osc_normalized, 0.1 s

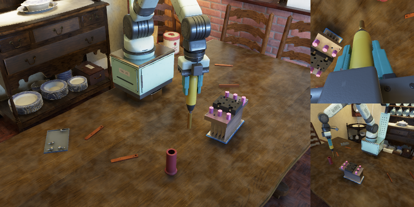R 477 -239 317, 0 0 -100, -55 -84 0, 36. Camera 1024 -1010 877, -57 61 -55, 73 68 0

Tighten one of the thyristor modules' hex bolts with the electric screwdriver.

[-0.007, 0.136, 0.023, 0.000, 0.000, 0.000, 1.00]
